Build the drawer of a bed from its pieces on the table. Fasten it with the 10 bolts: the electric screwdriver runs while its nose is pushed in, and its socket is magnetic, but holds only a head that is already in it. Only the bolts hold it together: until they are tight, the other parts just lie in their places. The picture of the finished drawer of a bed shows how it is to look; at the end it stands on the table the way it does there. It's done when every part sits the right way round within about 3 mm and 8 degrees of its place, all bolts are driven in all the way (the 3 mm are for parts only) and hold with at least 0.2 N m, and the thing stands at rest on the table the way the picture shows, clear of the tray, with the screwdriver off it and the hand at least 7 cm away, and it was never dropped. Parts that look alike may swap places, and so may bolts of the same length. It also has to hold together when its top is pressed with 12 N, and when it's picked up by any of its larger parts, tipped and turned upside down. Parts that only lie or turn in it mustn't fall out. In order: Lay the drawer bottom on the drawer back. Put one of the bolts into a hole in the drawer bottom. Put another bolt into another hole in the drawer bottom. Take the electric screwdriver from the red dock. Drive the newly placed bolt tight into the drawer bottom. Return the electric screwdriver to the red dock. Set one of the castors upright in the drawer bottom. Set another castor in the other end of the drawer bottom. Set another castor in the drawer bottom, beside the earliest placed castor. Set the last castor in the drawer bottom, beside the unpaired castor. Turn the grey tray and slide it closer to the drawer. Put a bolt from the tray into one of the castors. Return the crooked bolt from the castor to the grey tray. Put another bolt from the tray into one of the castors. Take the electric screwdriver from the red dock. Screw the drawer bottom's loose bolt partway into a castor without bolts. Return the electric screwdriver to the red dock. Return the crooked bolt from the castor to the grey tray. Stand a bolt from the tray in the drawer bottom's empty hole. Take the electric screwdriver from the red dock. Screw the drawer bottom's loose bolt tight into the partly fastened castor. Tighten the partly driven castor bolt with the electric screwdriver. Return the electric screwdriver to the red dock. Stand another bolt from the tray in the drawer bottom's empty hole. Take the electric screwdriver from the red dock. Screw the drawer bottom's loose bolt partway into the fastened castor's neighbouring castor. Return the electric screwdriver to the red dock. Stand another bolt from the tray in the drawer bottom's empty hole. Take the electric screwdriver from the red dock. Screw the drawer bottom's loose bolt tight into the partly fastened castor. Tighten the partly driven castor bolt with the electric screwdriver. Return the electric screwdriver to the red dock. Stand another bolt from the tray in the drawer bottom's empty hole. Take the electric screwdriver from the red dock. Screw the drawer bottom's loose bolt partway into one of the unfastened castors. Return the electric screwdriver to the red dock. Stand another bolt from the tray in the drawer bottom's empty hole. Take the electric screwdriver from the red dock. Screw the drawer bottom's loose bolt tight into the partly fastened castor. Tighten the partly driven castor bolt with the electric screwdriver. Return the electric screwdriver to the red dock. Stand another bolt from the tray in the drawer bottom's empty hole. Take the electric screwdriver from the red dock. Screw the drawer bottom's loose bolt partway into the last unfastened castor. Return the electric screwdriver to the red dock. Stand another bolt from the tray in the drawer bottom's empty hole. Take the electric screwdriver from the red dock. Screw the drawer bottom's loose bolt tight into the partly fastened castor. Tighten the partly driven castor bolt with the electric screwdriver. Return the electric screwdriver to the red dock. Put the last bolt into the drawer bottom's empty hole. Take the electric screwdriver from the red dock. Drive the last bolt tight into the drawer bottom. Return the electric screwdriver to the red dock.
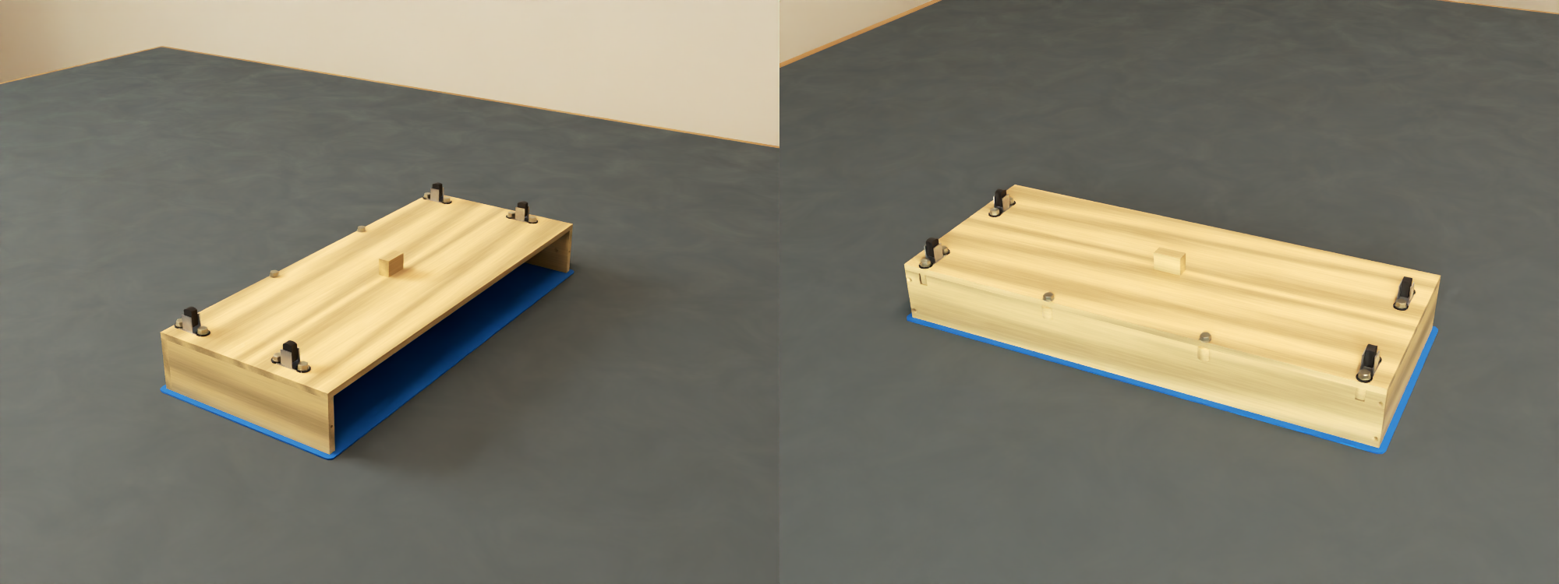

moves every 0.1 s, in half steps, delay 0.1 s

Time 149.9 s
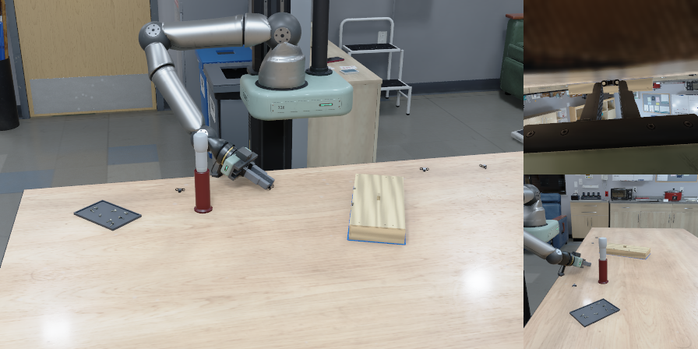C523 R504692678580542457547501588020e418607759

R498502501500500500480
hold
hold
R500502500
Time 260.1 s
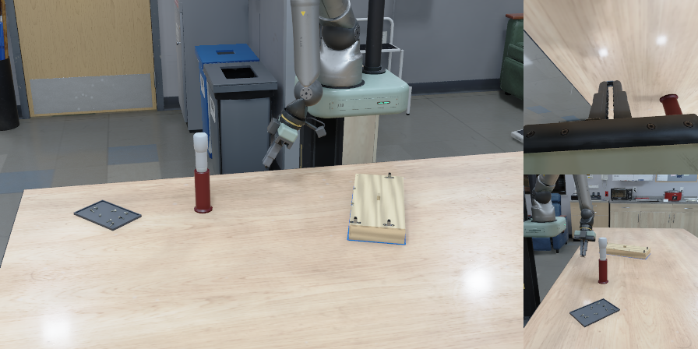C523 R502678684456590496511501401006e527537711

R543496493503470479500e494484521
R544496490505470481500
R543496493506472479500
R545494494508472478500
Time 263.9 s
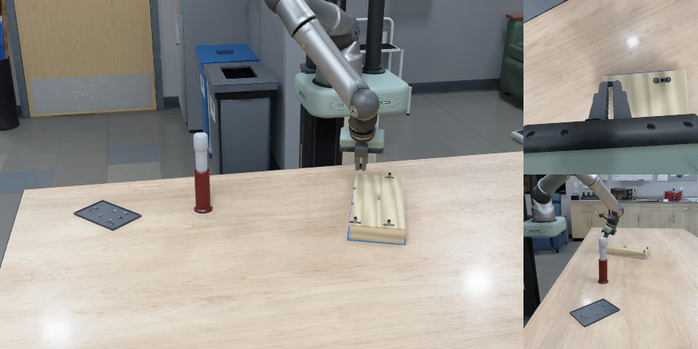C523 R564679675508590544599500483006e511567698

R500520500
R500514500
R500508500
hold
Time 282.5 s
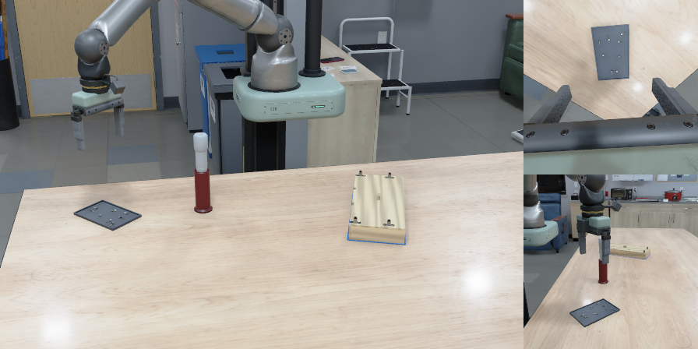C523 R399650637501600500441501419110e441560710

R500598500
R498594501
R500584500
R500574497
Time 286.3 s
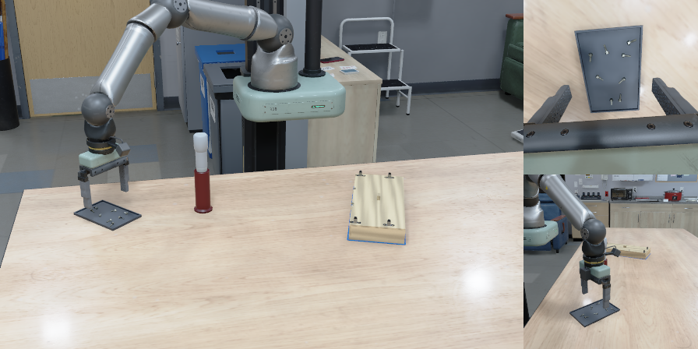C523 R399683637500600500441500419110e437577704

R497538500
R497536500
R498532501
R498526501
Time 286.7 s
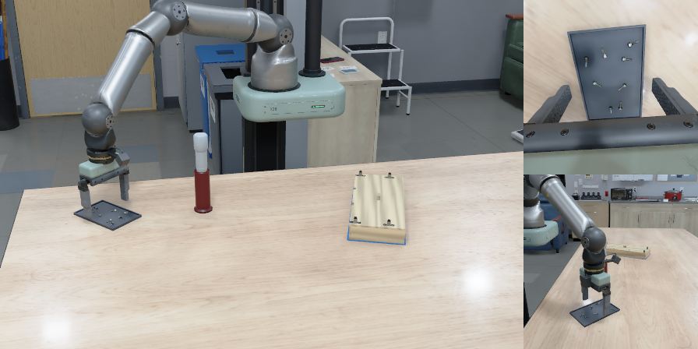C523 R399691637501600500440500420110e436582702

R500518500
R500512500
R500508500
hold
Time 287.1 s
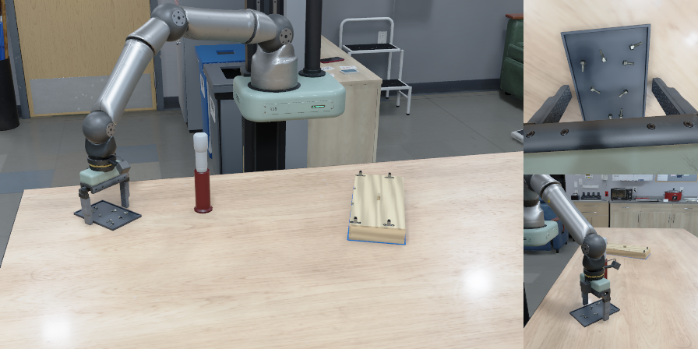C523 R399694637500600500440500420110e436584702

hold
hold
hold
R500500500500502500460
R500500500500502500460
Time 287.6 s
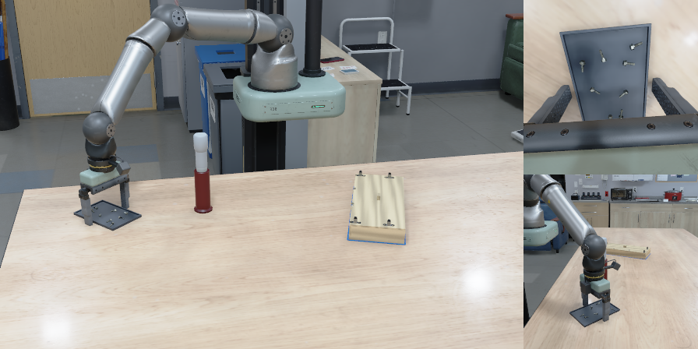C523 R399694637500600500440500420095e436584702

R500500500500500500490
R500500500500500500490
R500500500500500500490
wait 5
R503498503500496500500
R507496512500490500500e491486515
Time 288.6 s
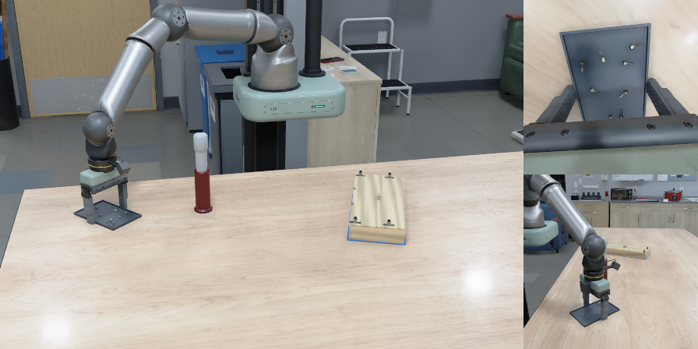C523 R399694637500600500440500420096e436584702

R514494520500482500500
R515494521500474500500
R515494519502468499500
R512492518502466499500
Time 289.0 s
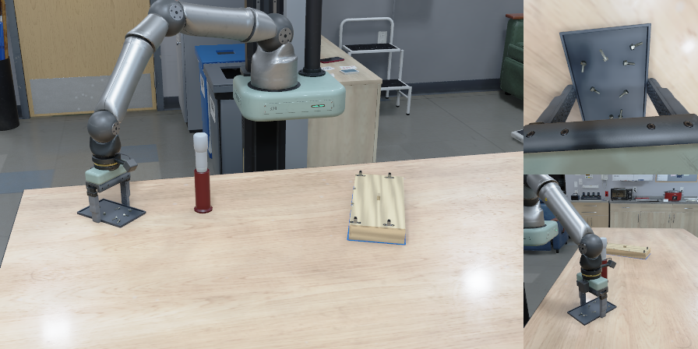C523 R401694641500600500453500412096e434580706

R514492517500464500500
R514492517499464498500
R512492518499466498500
R512494518500466500500
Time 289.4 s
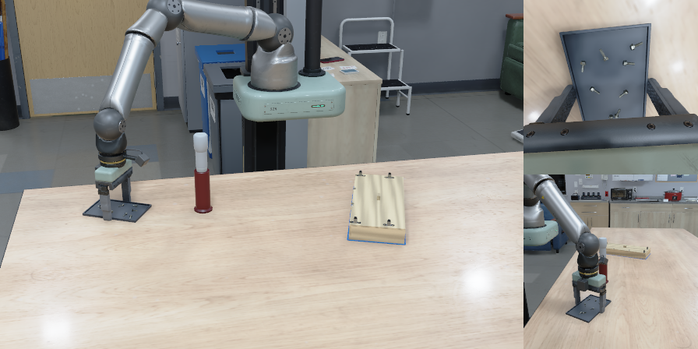C523 R404694645501600500478500402096e432577709

R514494517500464500500
R512494518500466500500
R511494520500466500500
R514494517500466500500
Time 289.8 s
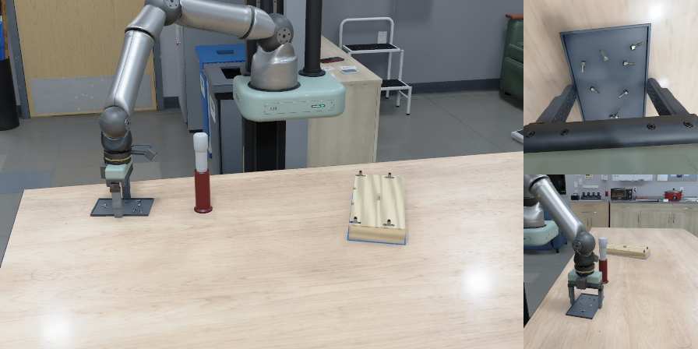C523 R407694649500600500505500400096e431575712

R514494517500466500500
R514494517500466500500
R514494520500466500500
R514494520500466500500
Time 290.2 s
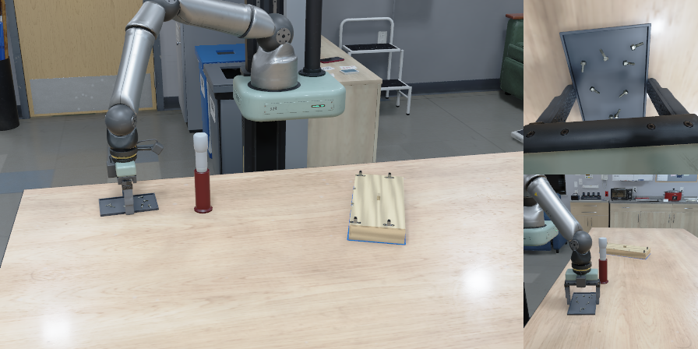C523 R410694652500600501532500405096e430572716

R514494517500464500500
R512496518500466500500
R512496518500466500500
R512494518500466497500
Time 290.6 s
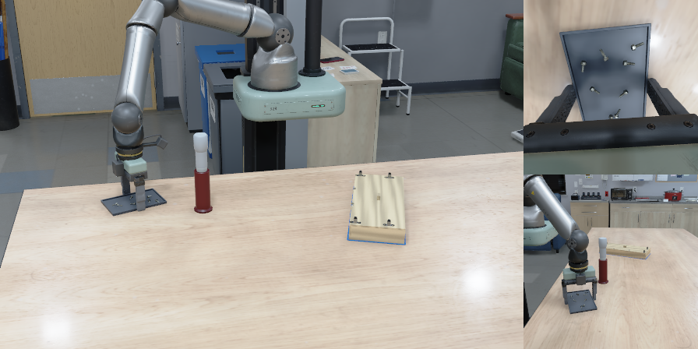C523 R413694657500600501556501417096e429571719

R511494517502468499500
R511496517500470500500
R513496515500470500500e494496521
R510494515500472500500
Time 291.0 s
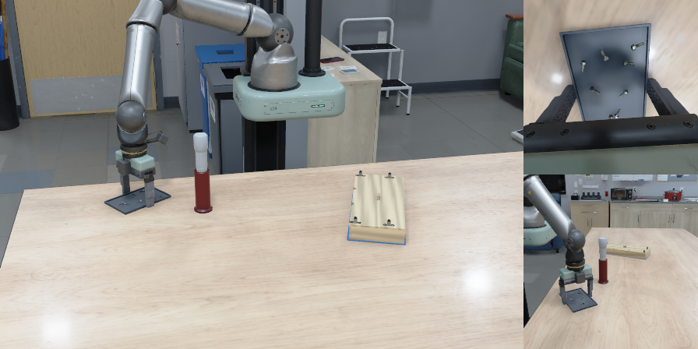C523 R415694660500600501573500432096e428570721

R509494514500476500500
R509494511500478500500
R509496511502480499500
R507496512500482500500
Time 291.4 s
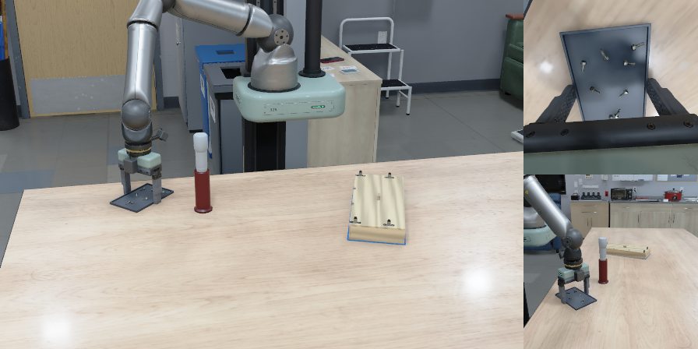C523 R417694663500600501585500448096e427569725

R509496511500484500500
R509494511502486499500
R509494511502488499500
R510496512500490500500
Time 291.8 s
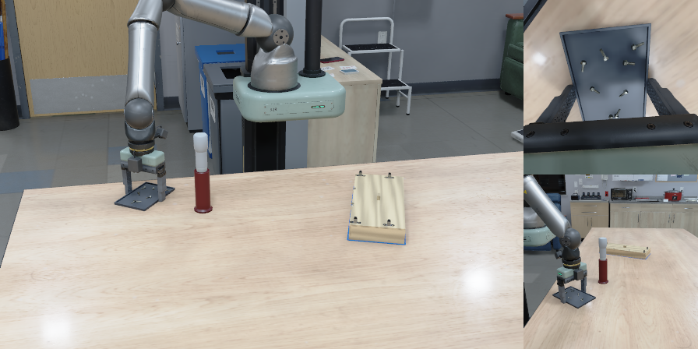C523 R419694665500600501591500459096e426569726

R509498511500494500500
R505500509
R502500506
hold
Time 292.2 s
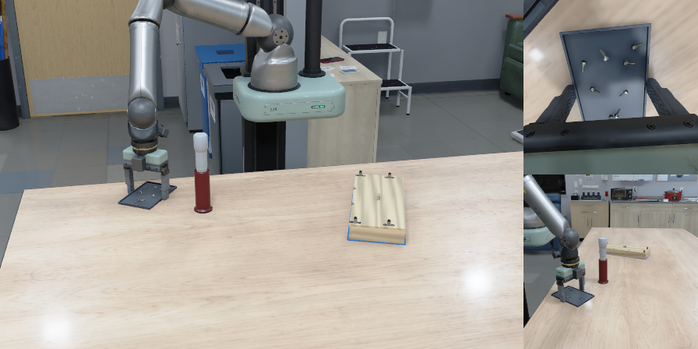C523 R420694667500600500593500463096e426568727

hold
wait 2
R503500503500500500514
hold
hold
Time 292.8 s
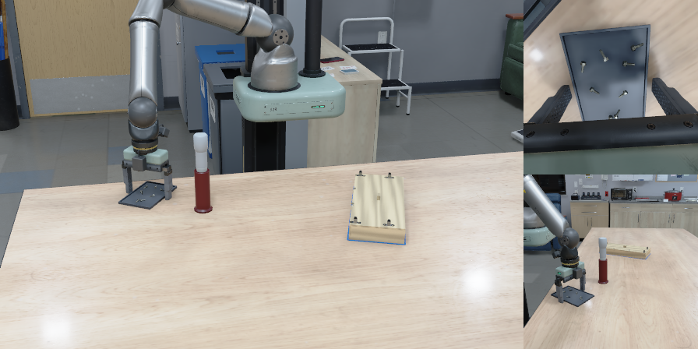C523 R421694667500600500593500463110e426567727

hold
hold
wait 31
R500492500500502500500
R500480500500506500500
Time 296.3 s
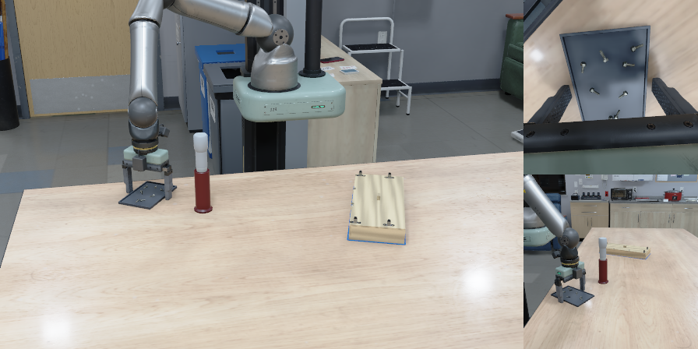C523 R421694667500600500593500463110e426567727

R498478501498514501500
R498488501494524502460
R496496501493532504460
R496500501495534504460
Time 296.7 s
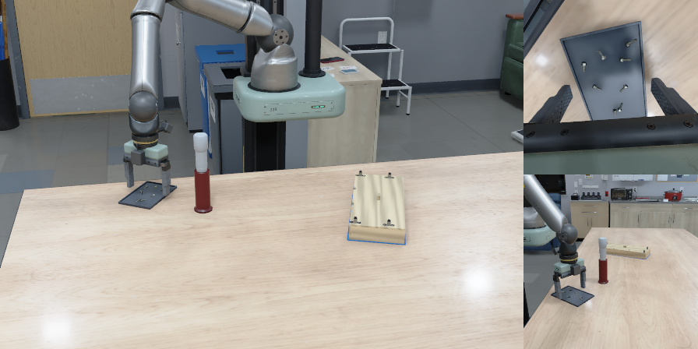C523 R420691667499600498587500451092e428563728

R497500503495536504460
R497498503494536505500
R497496503495534507500
R498496501495534507500
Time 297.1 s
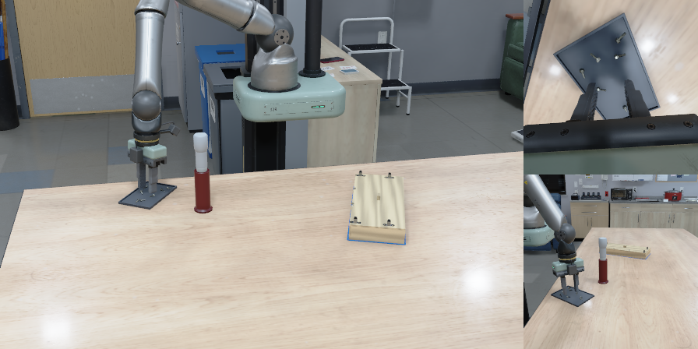C523 R419690668494600494570500429037e431559725

R498498501495536507500
R497498503495536507500
R498500501498534507500e527484470
R498498501498534507500
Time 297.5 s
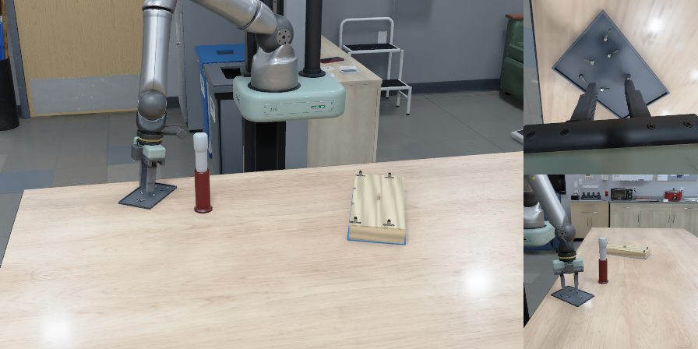C523 R419690668487599493549500413037e438555719

R497498503498536507500
R500500503498536507500
R497500503499536508500
R497498503499534508500
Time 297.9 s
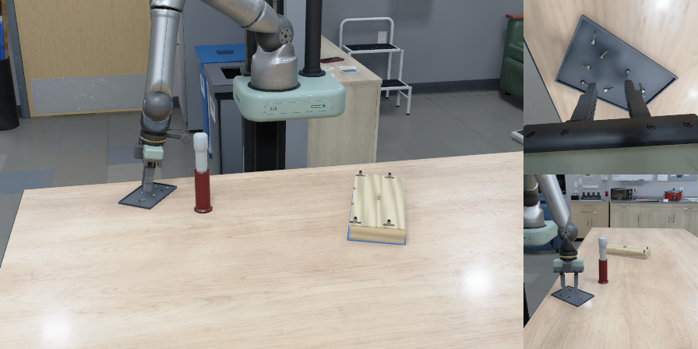C523 R418690669480598496520500402037e447552710

R498498501499534508500
R500498503499536508500
R500498503502536509500
R500498503502536509500
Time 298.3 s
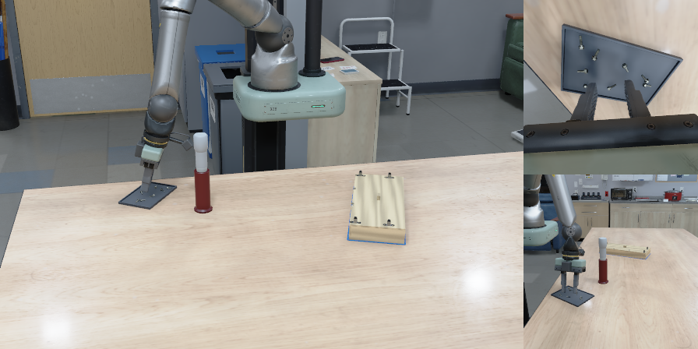C523 R418689669474597501496500400037e453551704

R498498501502536509500
R498498501502534509500
R500500503502534506500
R500500503502536506500
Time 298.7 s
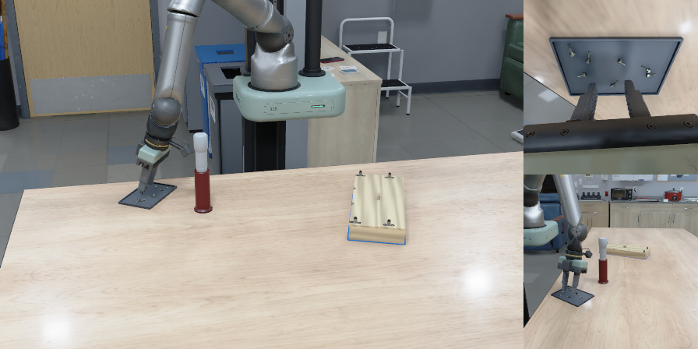C523 R418689670470595511466500406037e459552698

R500500503504536507500
R501500502505534506500
R501498502505534506500
R503498503505536506500
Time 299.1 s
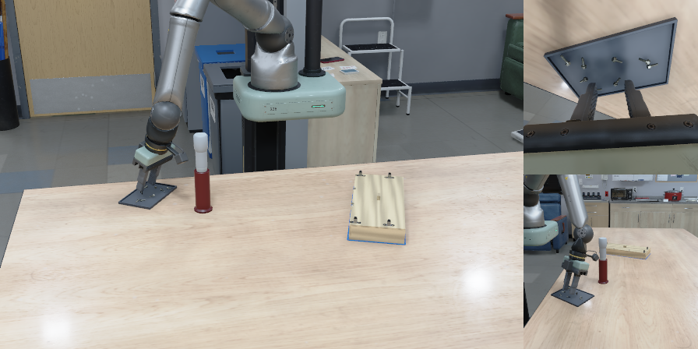C523 R418689670470593522442501419037e461555694

R503498503505536506500
R498498501505534506500
R498500501507534505500
R498500501507536505500
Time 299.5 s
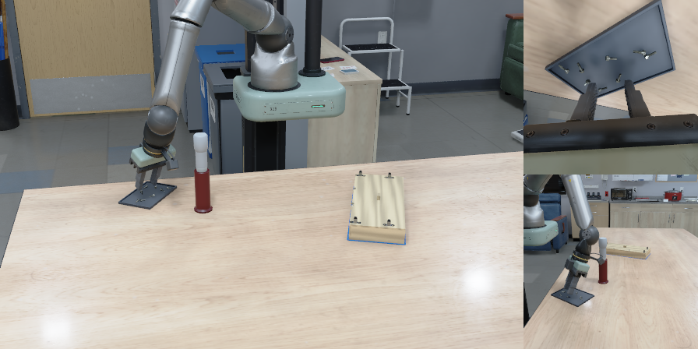C523 R418688671473590534422500437037e462559691

R500500503507536505500
R501498502508536504500
R500498500508534504500
R498500501507534502500
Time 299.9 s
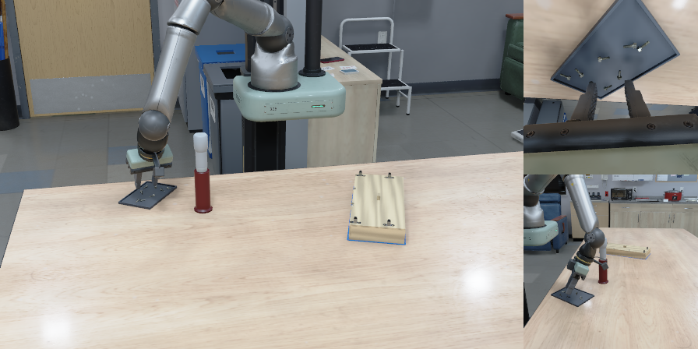C523 R418688671481587545408500461037e460564689

R501498502507536502500
R500498500507536502500
R500498500508534501500
R501500502508534501500e478530502
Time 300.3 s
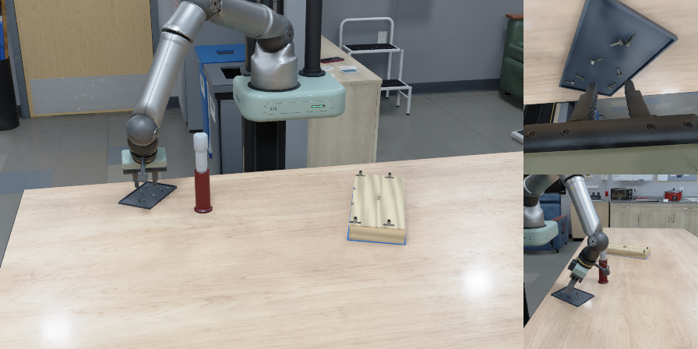C523 R418688672494584554401501487037e458570688

R500500500506526501500
hold
R500500500500502500500
hold
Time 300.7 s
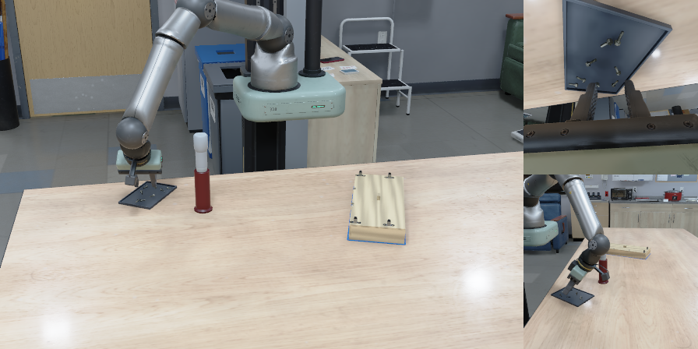C523 R418688672500583556400500499037e455573688

R500500500
R500500500500502500500
R500498500503514500500
R500498500507528499500
R500500500509534498500
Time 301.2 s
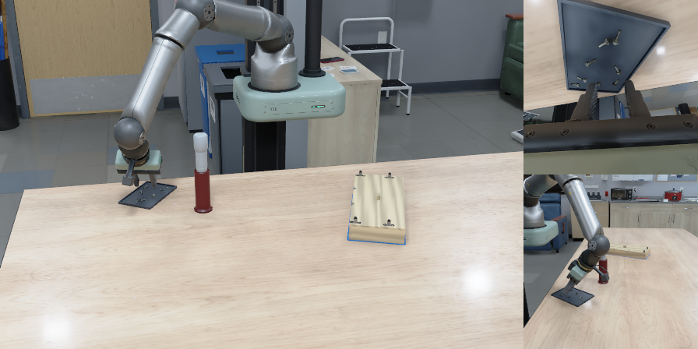C523 R418687672506581558401500510037e454576688

R500500500507536499500
R500498500506536498500
R500498500507536496500
R500498500507536496500
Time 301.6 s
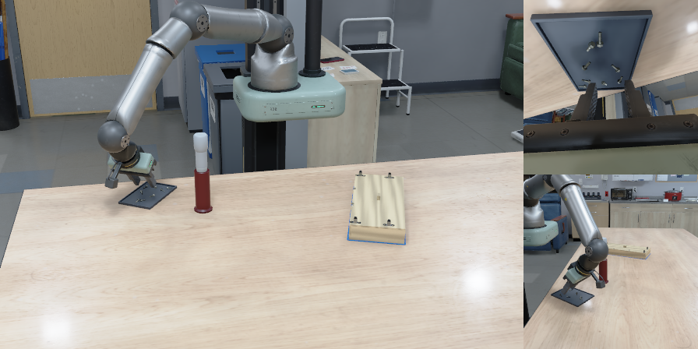C523 R419687672524578558407500537037e449582690

R501498502507534496500
R498498501507534496500
R497500500506536495500
R499500498506536495500
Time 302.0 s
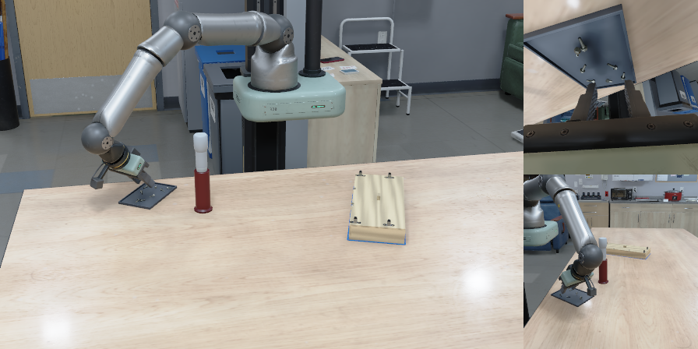C523 R418686671541574553420500561037e444589692

R500500500506536495500
R500500500505536493500
R498500501503536495500
R499498498503536495500
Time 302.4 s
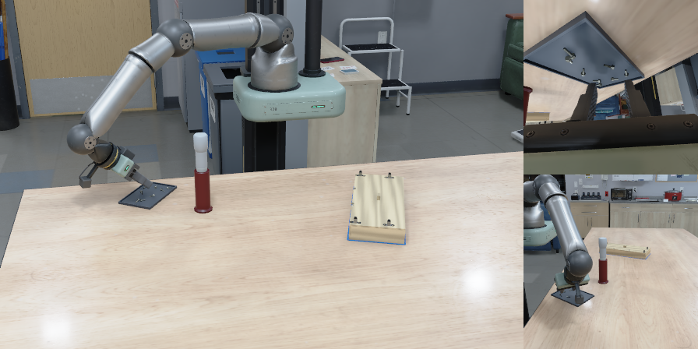C523 R418686671557570543440500580037e439593696

R500498497504534492500
R499500498504534492500
R499500498502536493500
R500498500502536493500
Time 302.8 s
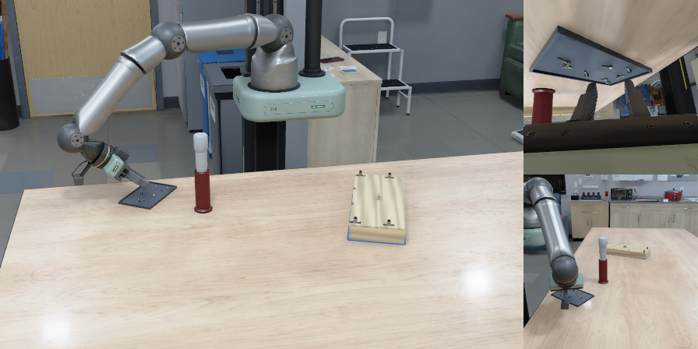C523 R418686671570566527464501593037e434596702

R500498500502536493500
R499498498502536493500
R497498500501536492500
R499498498501536492500
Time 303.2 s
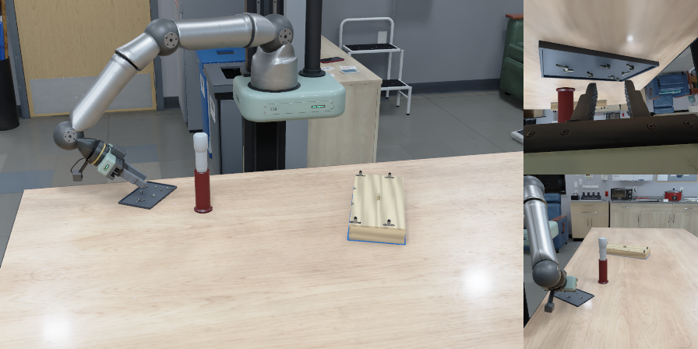C523 R418686671579561507490500600037e429594708

R497500497499536493500
R497500500499534493500
R497500500499534493500
R499498498498536491500
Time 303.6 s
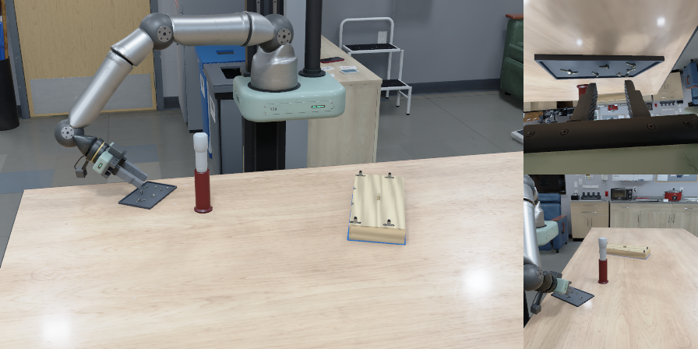C523 R418686670581556486517500599037e426591714

R497498500498536491500
R497498500496536493500
R497498500498536494500
R498498501498536494500
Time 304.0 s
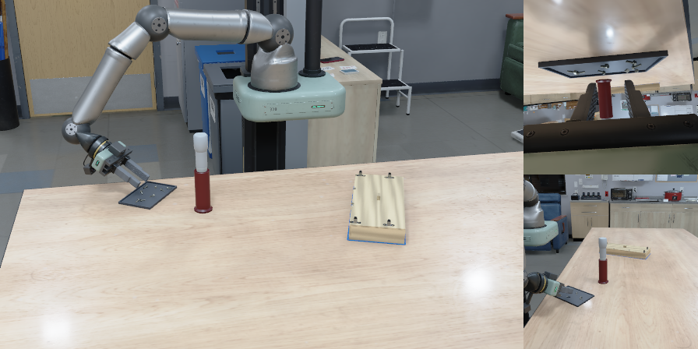C523 R417685670577551463544500590037e422587722

R497498500495536494500
R497498500495534494500
R498500501495534494500
R498498501495536494500
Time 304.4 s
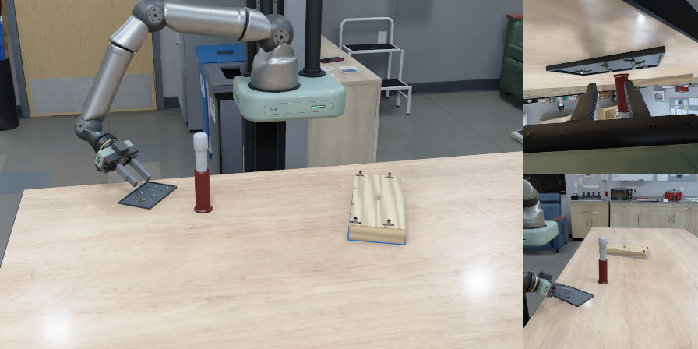C523 R417685670568547444563500577037e420583728

R496498501495536494500
R496500501495534497500
R497500500495534497500
R498498501495532497500
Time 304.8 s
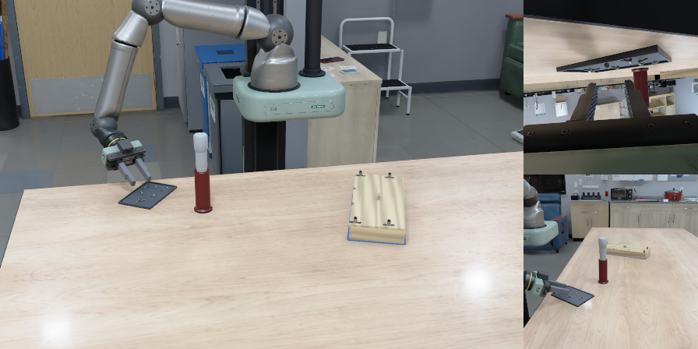C523 R416685670550541424584500555037e418579739

R497498500495526497500
R496504501496518498500
R496508501497510500500
R498506501499506498500
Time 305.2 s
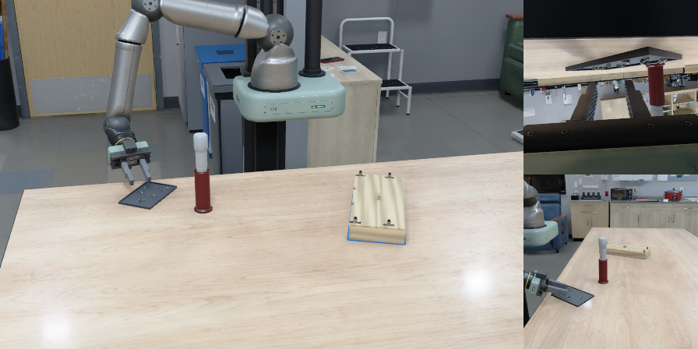C523 R415685670539538416591500542037e417579744

hold
R500500500500500500500
hold
hold
hold
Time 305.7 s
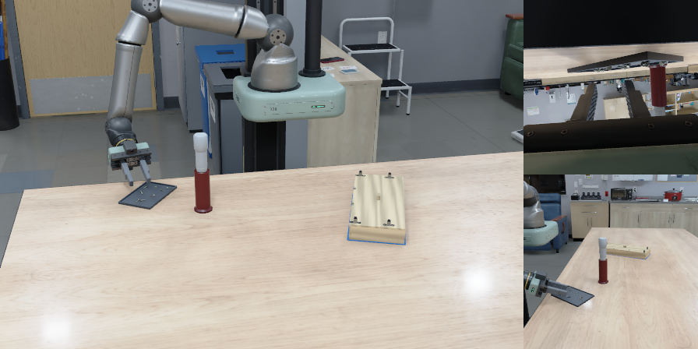C523 R415685670538538415591500541037e416580744

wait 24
R500502500500500500475
R502510496
R504520492
R502522493
